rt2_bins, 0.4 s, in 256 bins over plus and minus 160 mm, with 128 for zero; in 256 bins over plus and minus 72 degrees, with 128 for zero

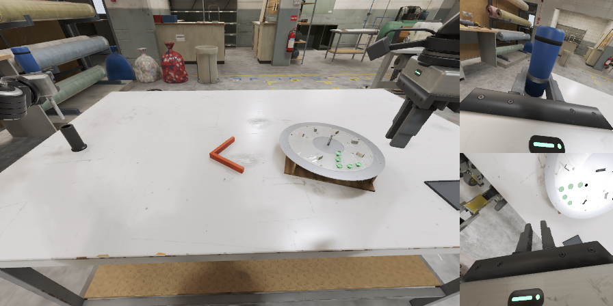R 379 -326 217, -1 0 -100, 90 -43 0, 18. L 722 507 243, 95 32 -1, 32 -95 0, 34. Base. Head -4 38. Camera 126 -6 395, 79 -6 -62, -7 -100 0

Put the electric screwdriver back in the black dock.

0 140 143 128 128 128 133 214 107 155 128 128 128 133 255 128 128 125 128 128
